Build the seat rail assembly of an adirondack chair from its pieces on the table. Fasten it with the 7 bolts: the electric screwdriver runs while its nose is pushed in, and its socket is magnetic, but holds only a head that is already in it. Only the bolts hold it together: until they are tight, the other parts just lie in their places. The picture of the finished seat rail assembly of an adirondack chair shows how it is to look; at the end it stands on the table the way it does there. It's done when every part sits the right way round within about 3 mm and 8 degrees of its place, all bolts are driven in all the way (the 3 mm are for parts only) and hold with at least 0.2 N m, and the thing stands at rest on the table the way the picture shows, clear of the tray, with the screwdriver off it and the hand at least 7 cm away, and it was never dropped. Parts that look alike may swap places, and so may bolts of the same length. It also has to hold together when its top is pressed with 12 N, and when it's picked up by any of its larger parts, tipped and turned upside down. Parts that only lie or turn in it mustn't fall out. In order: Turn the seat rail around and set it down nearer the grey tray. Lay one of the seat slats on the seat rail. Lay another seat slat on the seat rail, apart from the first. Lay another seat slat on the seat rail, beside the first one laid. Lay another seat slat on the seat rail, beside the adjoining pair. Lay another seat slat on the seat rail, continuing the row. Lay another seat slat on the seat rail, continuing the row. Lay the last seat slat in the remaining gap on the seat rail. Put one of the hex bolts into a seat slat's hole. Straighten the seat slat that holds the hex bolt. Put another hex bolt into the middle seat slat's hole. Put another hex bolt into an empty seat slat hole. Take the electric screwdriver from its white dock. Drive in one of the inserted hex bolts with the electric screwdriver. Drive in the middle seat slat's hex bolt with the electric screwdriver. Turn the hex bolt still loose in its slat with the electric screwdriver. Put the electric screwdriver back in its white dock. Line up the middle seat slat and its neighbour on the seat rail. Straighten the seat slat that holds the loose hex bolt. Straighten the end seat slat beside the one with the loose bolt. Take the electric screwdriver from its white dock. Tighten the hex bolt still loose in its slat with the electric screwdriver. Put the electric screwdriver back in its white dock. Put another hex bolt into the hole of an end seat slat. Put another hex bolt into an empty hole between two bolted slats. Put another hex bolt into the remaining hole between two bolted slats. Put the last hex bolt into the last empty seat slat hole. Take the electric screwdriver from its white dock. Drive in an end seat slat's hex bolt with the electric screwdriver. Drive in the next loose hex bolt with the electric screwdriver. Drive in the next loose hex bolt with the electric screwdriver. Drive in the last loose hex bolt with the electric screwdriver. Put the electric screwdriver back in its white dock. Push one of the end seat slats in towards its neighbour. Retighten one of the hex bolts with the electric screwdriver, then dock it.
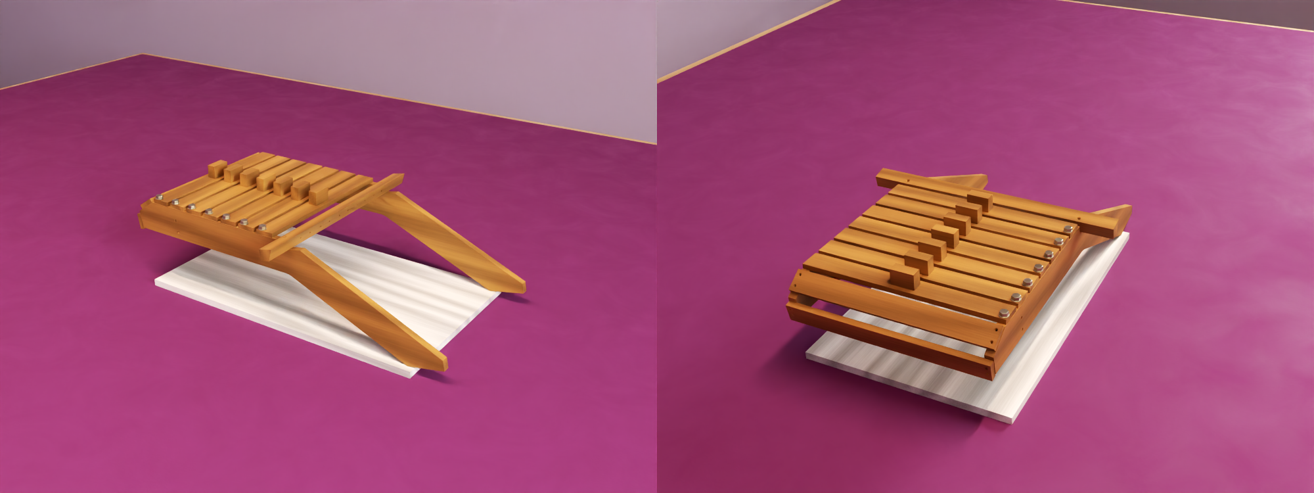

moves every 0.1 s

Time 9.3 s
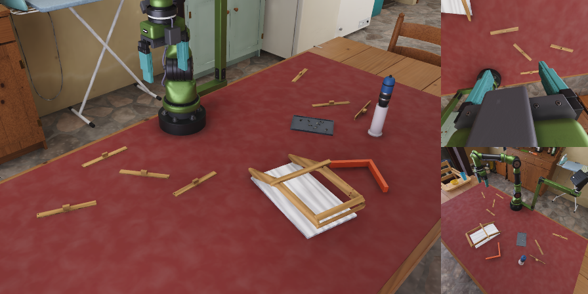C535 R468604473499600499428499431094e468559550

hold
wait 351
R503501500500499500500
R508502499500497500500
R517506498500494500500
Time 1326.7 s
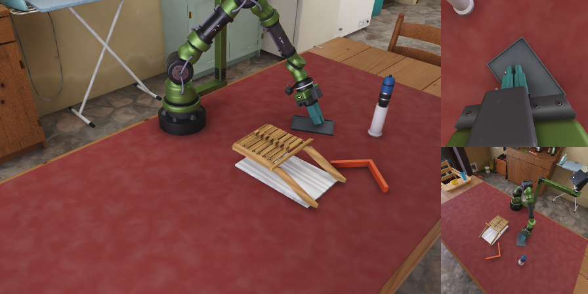C535 R591687552542583462433500426006e520579563

R494485495503504503500
R488478489505508505500
R481474483507512507500
R476472478510516508500
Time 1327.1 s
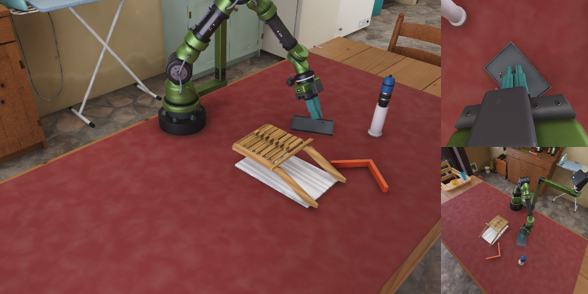C535 R586679548532588464425500434006e514573557

R473471474513518509500
R469472473515519510500
R466473473515519509500
R466475473515519507500
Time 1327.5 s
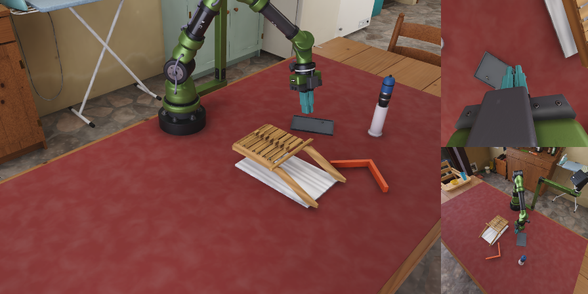C535 R573667536512596477410501457006e502567548

R467478472516520506500
R467480471517520506500
R466481471517520505500
R465482470516519503500
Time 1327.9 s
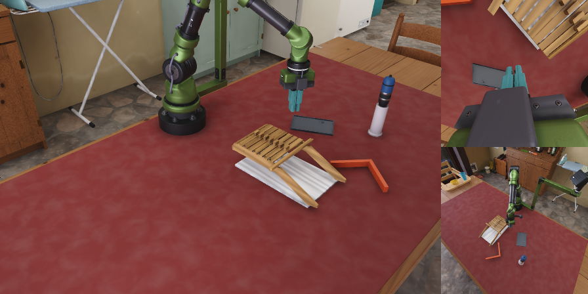C535 R561659526502600496402501481006e492564543

R465483468516519501500
R465486467517519500500
R466489467517520499500
R468492467516520498500
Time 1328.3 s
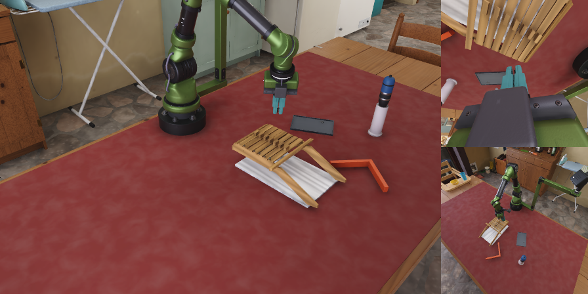C535 R544652511504597523401501514006e485562539

R470496467516519497500
R470502468516519496500
R470508468516519494500
R472515469515519493500
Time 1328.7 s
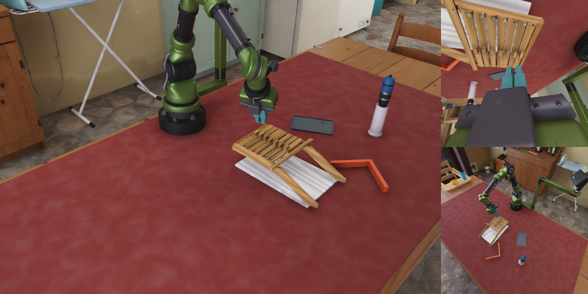C535 R531652497520588542409501542006e483564530

R474521470514519492500
R479525474513518492500
R484526479510516493500
R490522486507512494500
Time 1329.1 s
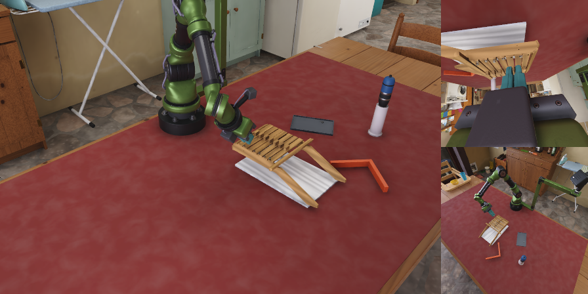C535 R521662486542576550423500564006e480571516

R494515491505507496500
R497508495502504498500
R499503498
hold
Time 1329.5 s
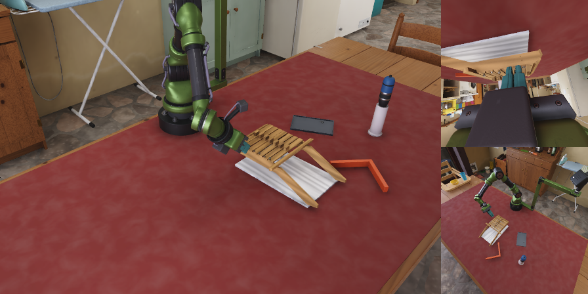C535 R520666483549572550428500570006e479574512

hold
hold
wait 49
R502500502
R505500504501500499500
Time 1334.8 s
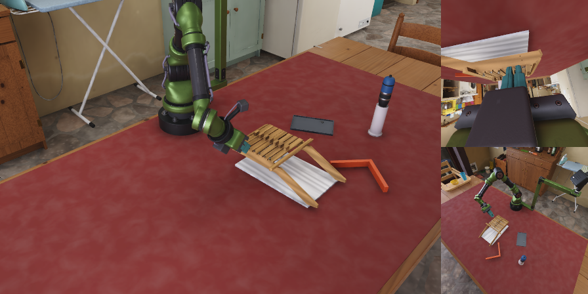C535 R520666484549572550428500570006e479573512

R507501505e498500500
R506502505
R504502504
R502502503
